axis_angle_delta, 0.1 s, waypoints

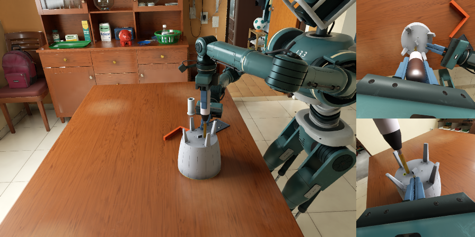R 473 68 160, 35 84 -42, 92 -39 1, 2. L 474 127 297, -1 0 -100, -38 -92 0, 36. Base. Camera 595 1004 716, -2 -88 -48, -100 3 -3

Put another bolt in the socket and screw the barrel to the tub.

right position: 0.0 0.0 -0.8; rotation: -0.93 -0.31 0.21 0.2; gripper: 0.0
left position: -0.1 0.0 0.2; rotation: -0.34 -0.94 0.05 0.1; gripper: 0.0
base: 0.0 0.0 0.0
